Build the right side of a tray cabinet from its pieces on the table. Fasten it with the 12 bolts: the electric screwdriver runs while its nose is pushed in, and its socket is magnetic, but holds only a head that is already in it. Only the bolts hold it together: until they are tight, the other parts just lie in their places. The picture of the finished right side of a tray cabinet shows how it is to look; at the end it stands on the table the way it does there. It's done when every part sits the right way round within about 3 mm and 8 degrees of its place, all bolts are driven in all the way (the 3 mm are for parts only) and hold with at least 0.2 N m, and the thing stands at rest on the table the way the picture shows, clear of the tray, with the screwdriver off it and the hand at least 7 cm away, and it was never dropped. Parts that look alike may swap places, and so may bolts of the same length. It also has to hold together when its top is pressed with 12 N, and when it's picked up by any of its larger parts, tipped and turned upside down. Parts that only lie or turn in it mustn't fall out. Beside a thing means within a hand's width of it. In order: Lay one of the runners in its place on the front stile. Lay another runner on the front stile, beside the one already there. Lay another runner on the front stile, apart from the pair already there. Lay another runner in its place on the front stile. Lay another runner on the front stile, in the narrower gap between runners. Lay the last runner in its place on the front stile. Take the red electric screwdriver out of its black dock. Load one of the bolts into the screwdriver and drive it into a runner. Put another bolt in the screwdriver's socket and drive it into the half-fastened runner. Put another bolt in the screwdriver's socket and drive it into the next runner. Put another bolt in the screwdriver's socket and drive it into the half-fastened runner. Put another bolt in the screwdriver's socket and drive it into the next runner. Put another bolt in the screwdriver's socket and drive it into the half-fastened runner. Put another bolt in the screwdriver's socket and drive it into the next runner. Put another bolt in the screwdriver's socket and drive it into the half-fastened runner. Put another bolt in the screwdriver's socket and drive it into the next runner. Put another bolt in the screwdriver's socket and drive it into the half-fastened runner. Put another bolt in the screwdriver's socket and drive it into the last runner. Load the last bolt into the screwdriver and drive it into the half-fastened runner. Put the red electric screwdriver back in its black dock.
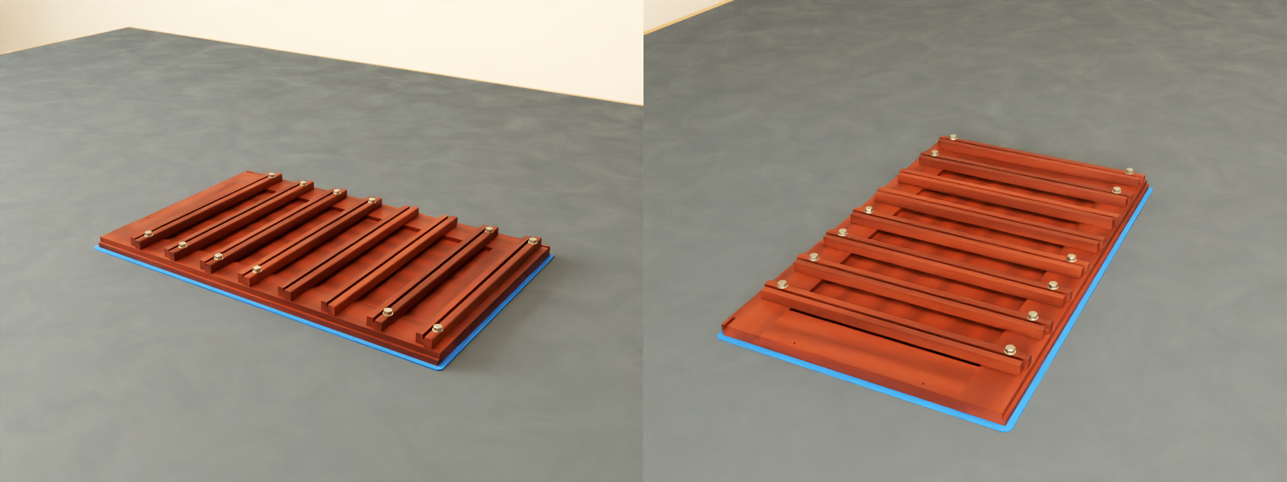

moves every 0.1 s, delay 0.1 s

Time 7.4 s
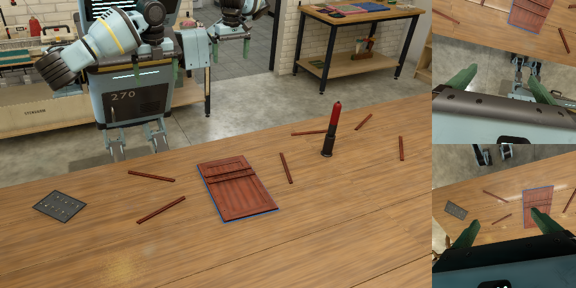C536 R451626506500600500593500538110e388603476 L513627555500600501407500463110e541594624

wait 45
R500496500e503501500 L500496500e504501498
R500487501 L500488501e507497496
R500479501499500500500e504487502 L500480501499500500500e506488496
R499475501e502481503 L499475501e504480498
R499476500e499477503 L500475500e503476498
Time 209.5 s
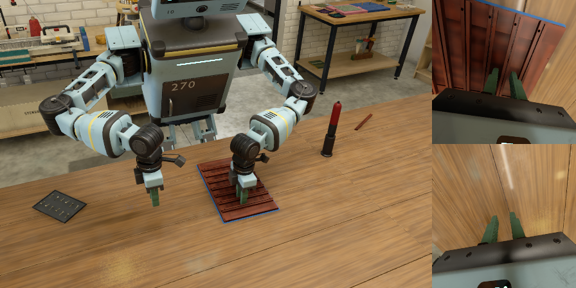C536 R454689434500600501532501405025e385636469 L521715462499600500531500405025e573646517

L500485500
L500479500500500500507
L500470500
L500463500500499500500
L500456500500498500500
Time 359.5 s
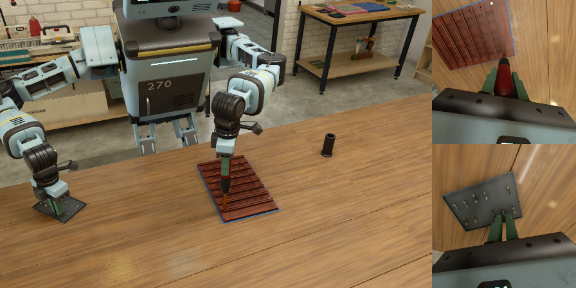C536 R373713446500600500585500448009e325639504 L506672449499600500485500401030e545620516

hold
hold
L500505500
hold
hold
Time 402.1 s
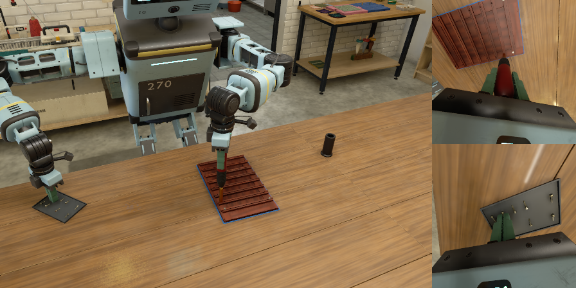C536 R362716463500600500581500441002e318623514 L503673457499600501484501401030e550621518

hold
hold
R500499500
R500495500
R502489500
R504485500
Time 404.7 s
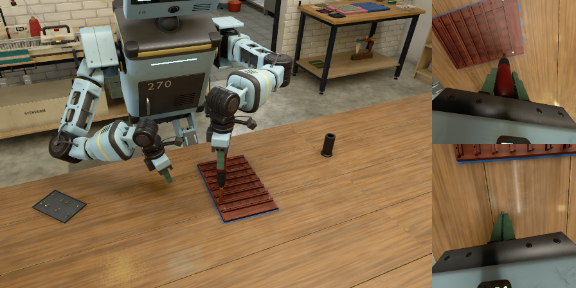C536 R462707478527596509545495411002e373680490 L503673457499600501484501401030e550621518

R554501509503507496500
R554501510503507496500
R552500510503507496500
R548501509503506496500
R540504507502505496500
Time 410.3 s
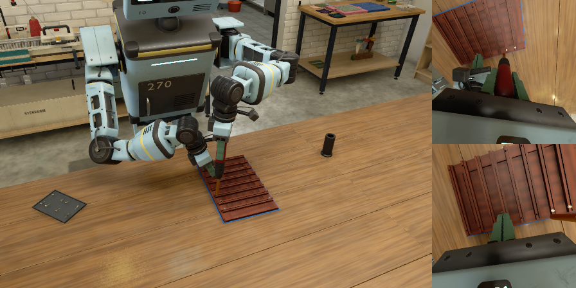C536 R496705485539591511528500404002e404684491 L502667462491600497483496402030e557620522

R453495499 L491503532495502515500
R452496499 L491503533495502515500
R453497499 L491503532495502515500
R458498499 L491503531495502516500
R465497499 L491503531495503516500
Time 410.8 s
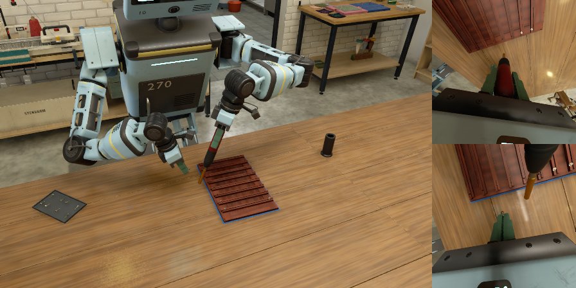C536 R471703485539591511528500404002e381685493 L498669479464593489482482403030e574630537

R475498500 L490501528496502513500
R484499500500500501500 L488499522496502511500
R492499499 L488497515497501509500
R498500500 L489497509498501506500
L491497503
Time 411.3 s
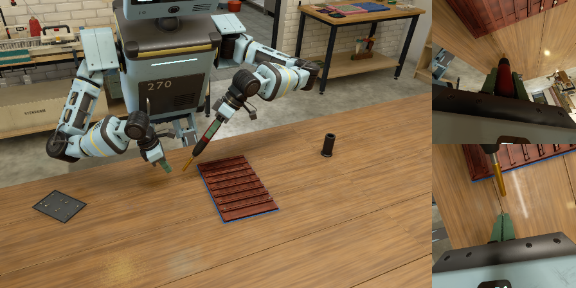C536 R458701485538592511528500404002e369683495 L492669493442580484485470406030e582639550

L493497499500500501500
hold
hold
hold
L500499500
hold
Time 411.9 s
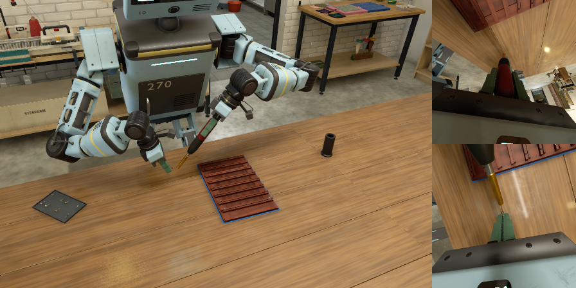C536 R458701485538592511528500404002e369683495 L489668493441579484485470406030e582639549

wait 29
R503503501
R508505502
R509505503
R508503502
R506499501e507504502
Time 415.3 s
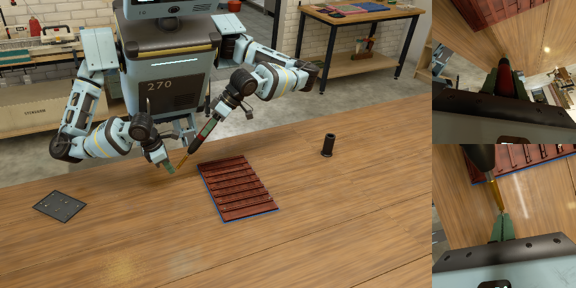C536 R461703486538592511528500404002e371684495 L489668493441579484485470406030e582639549

R504496501
R501496501
R500496500500500499500
R500496500502500494500
R500497500504500487500 L500500500500500500500
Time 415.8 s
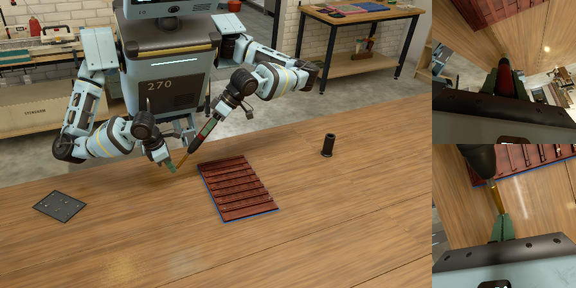C536 R463702486539591511528500404002e373685495 L489668493440578484485469406030e582639549

R501498501505500484500
R502499501505500483500
R503500501505500483500
R503500501505500484500 L500502500499501499500
R503500501503500489500 L499502500492510497500
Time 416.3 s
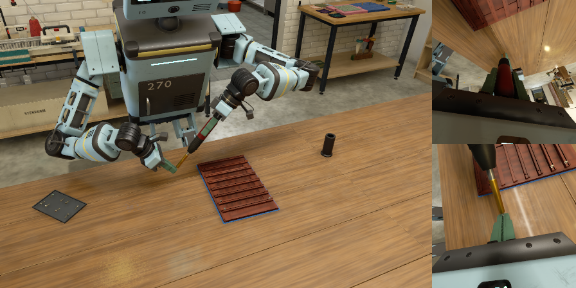C536 R463702486563575519528500404002e363687504 L489668493440578484485469406030e582639549

R502500501 L499501500483522494500
L499501500478529492500
L499501499479528493500
L499501499495506498500
L499501500516478505500e500496499
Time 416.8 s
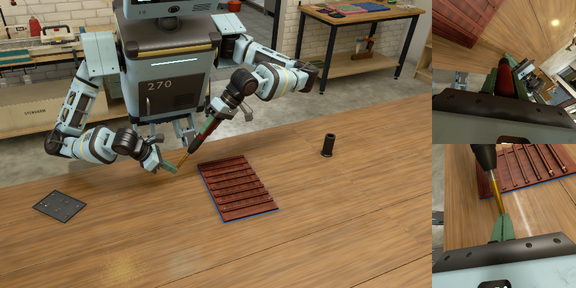C536 R464703486568570520528500404001e360688508 L489668493440579485449448432030e581640549

L500501500527463508500
L500500500530459509500
L500500500530459509500
L499500500529461508500
L499500500512483503500
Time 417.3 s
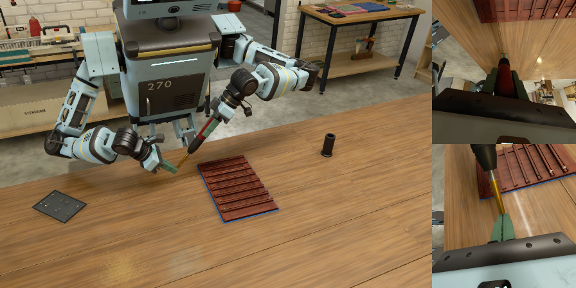C536 R464703486568570520528500404001e360689508 L489668493440578484515491402030e582639549

L499500500491512497500
L500501500480527494500e500499500
L500501500478529494500
L500500500485520495500
L499500500494508498500
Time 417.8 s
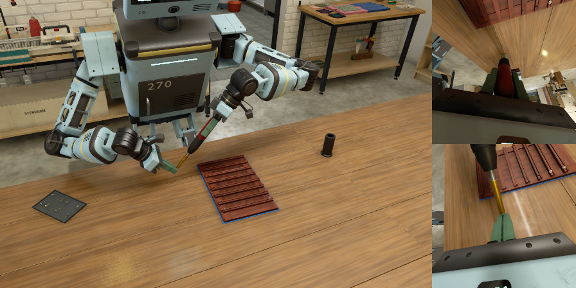C536 R464703486568570520528500404002e360688508 L489668493440579484489472405030e582639549

hold
hold
hold
hold
hold
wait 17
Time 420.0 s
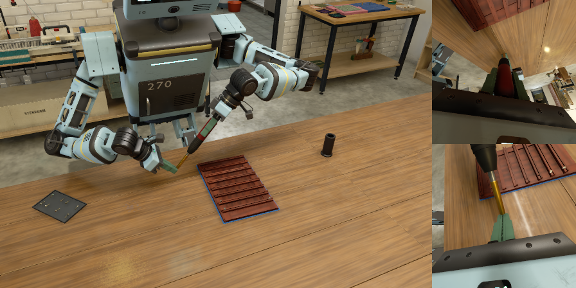C536 R464703487568570520528500404001e360689508 L489668493440579484485470406030e582639549

hold
hold
hold
hold
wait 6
R500500500500500499514
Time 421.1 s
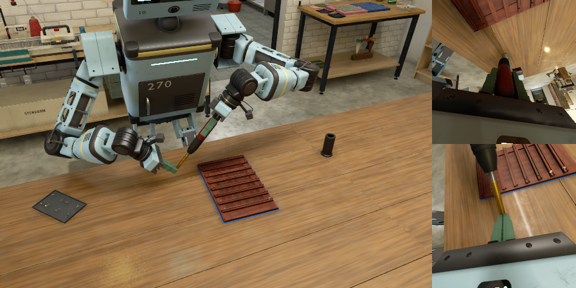C536 R464703487568570520528500404001e360689508 L489668493440579484485470406030e582639549

hold
R500500500500500500500
hold
L501499500
R498499500 L502498500
R496497499 L504498501
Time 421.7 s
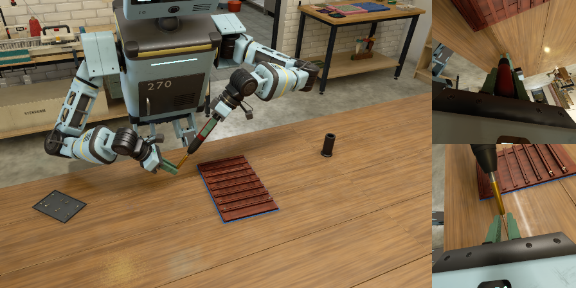C536 R464703486569570520528500404015e360689508 L489668493441579484485470406030e582639549

R492494498501501501500 L507498501
R487492496502503503495 L511498501500500499500
R481493494505507506500 L517497498501500497500
R474496492509512508500 L524496494502499495500
R466500489512518512500 L530497489503498491500
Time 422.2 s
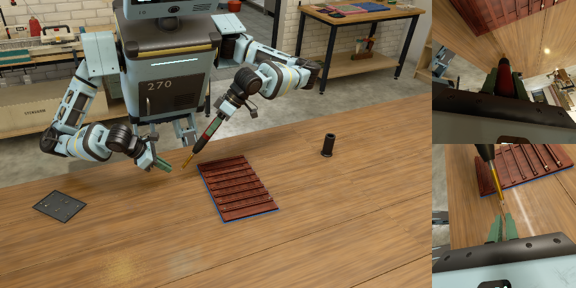C536 R458699485566572519522505403009e356686507 L494668493443580485484471406030e583638551

R461503488514523515500 L534496485504498488500
R458505487515526516500 L537495482505498487500
R457506487516527516500 L539495480506498486500
R457505487515529516500e481486505 L541495479506498485500
R457505487513530516500 L541494478505498485500
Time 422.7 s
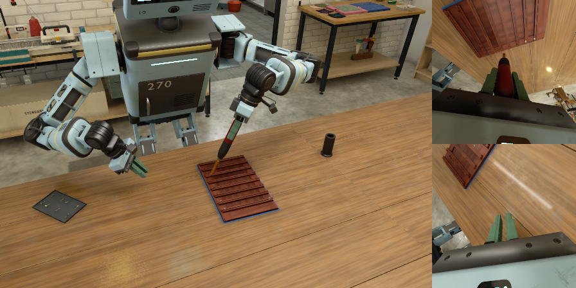C536 R436701479553584514475531409009e344677509 L513666484463592490482483403030e582631548

R456505487511530516500 L541494479504498484500e492480487
R456505487510530516500 L540495480504498485500
R456505487509531515500 L536497482504498487500
R456505487508532514500 L530501485503498489500
R456504488506533514500 L521505490502499491500
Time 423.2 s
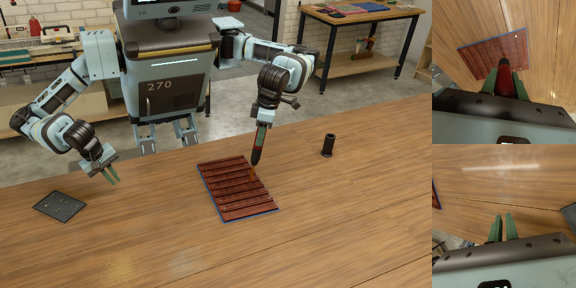C536 R412704472533594508421532448009e333668512 L535664473490599498483496402030e578622541

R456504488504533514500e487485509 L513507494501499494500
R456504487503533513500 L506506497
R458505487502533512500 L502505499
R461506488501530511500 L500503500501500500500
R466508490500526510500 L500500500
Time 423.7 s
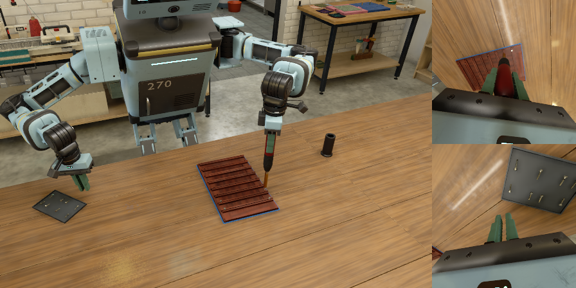C536 R387706465512599502401512510009e325659517 L542667469499600500484500401030e576622539

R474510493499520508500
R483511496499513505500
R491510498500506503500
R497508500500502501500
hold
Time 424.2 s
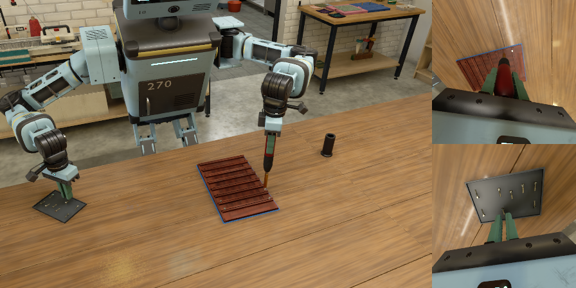C536 R375712462500600500409500541009e324658520 L542668469499600501484501401030e576622538

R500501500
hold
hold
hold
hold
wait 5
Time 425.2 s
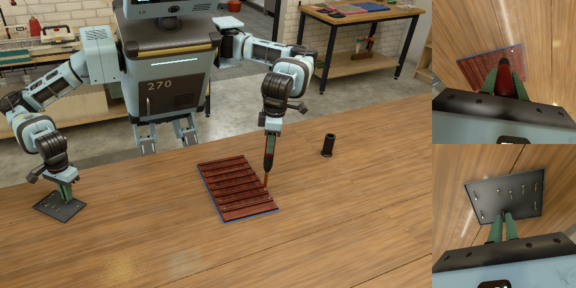C536 R375713462500600500409500542009e324658520 L542667469499600501484501401030e576622538

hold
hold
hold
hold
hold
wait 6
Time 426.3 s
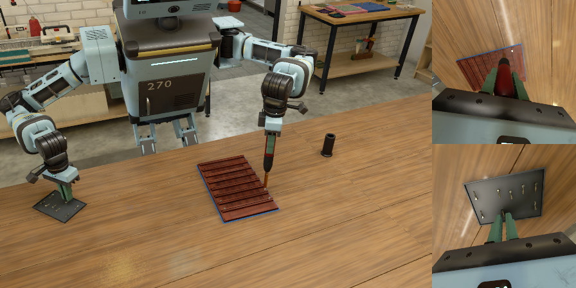C536 R375713462500600500409500542009e324658520 L542667469499600501484501401030e576622538

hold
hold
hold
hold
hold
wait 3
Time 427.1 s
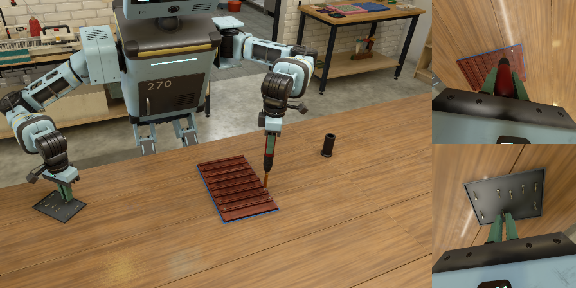C536 R375713462500600500409500542009e324658520 L542667469499600501484501401030e576622538

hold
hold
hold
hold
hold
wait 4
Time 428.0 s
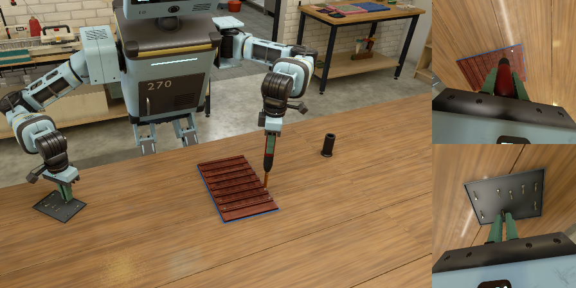C536 R375713462500600500409500542009e324658520 L542667469499600501484501401030e576622538

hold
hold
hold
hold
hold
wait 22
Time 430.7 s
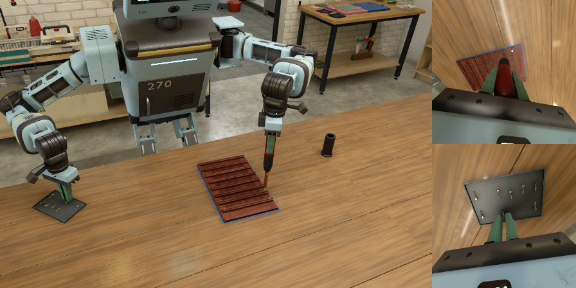C536 R375713462500600500409500542009e324658520 L542667469499600501484501401030e576622538

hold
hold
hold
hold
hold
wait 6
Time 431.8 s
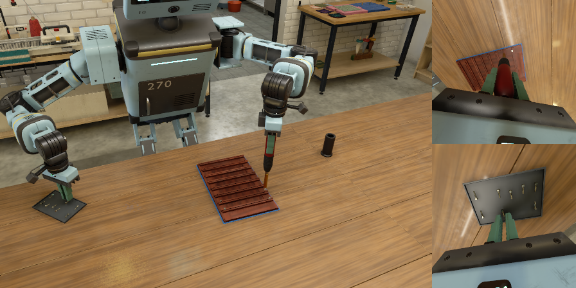C536 R375713462500600500409500542009e324658520 L542667469499600501484501401030e576622538

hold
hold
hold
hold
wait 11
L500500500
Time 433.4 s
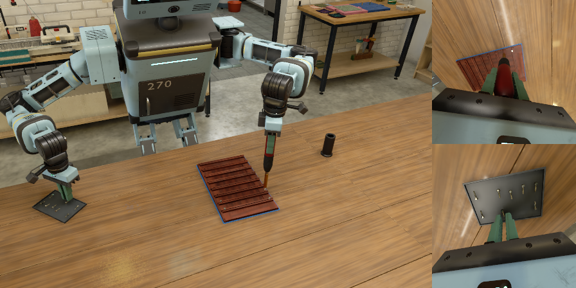C536 R375713462500600500409500542009e324658520 L542667469499600501484501401030e576622538

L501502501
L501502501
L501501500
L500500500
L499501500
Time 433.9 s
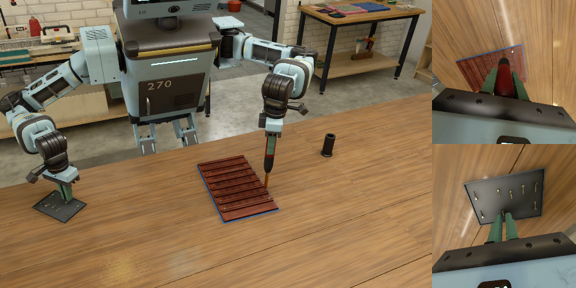C536 R375713462500600500409500542009e324658520 L542669469499600501484500401030e576622539

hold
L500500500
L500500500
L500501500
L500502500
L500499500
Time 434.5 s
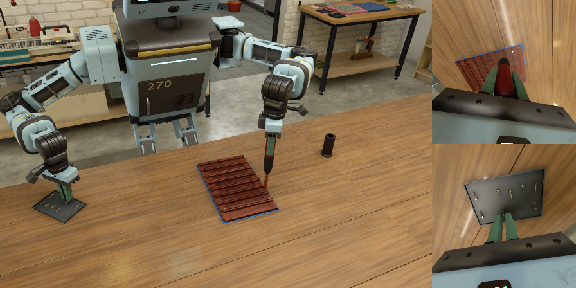C536 R375713462500600500409500542009e324658520 L542669470499600501484501401030e576622539

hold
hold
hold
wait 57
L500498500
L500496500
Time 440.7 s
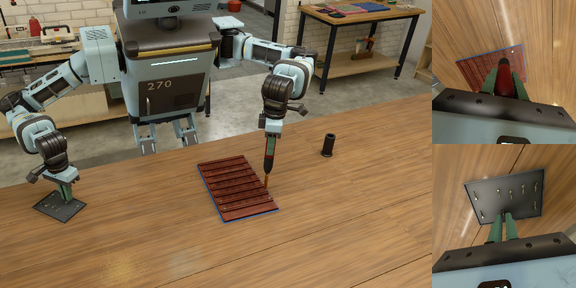C536 R375713462500600500409500542009e324658520 L542669469499600501484501401030e576622539

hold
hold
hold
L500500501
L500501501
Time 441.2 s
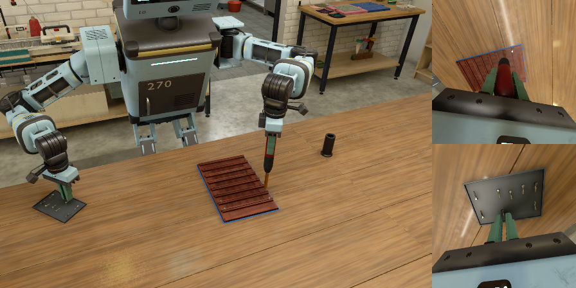C536 R375713462500600500409500542009e324658520 L542668469499600501484500401030e576622539

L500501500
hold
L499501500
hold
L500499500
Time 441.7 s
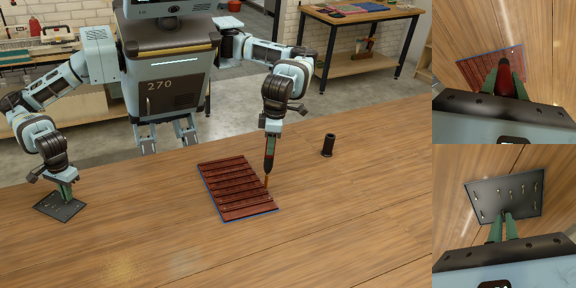C536 R375713462500600500409500542009e324658520 L542669470499600501484500401030e576622539

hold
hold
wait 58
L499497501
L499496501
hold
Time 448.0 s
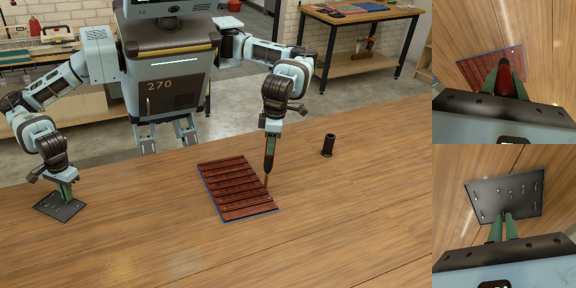C536 R375713462500600500409500542009e324658520 L542669470499600501484501401030e576622539

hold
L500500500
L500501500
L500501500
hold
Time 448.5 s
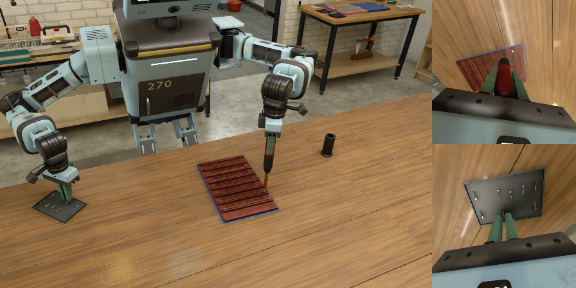C536 R375713462500600500409500542009e324658520 L542669470499600501484501401030e576622539

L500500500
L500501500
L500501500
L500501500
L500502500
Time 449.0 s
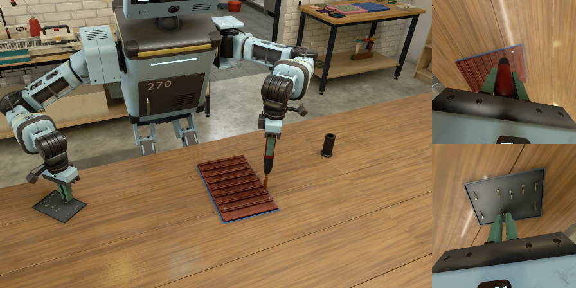C536 R375713462500600500409500542009e324658520 L542670470499600501484500401030e576623539

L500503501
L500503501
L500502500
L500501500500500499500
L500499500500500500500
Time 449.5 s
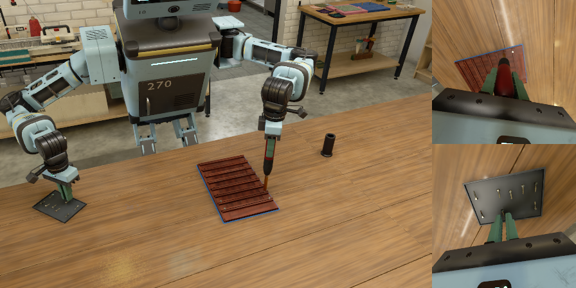C536 R375713462500600500409500542009e324658520 L542671470499600501484500401030e576624539

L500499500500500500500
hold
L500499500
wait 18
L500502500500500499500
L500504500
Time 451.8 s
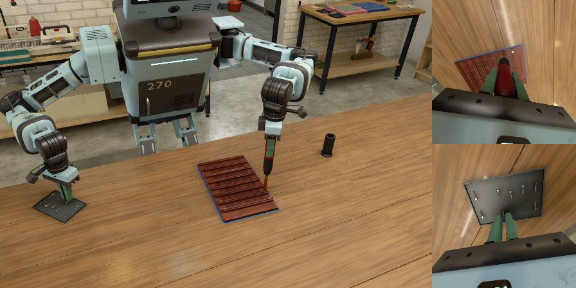C536 R375713462500600500409500542009e324658520 L542671470499600501484500401030e576624539

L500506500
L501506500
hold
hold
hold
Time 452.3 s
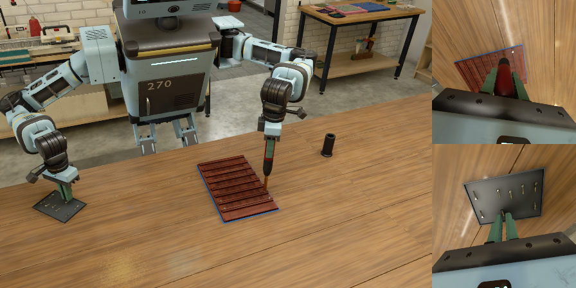C536 R375713462500600500409501542009e324658520 L542672470499600501484500401030e576624539

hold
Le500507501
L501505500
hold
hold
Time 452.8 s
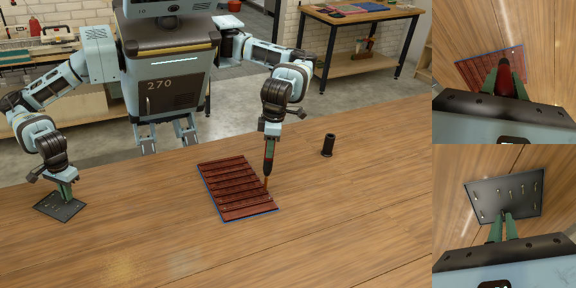C536 R375713462500600500409501542009e324658520 L542672470499600501484500401030e576625539

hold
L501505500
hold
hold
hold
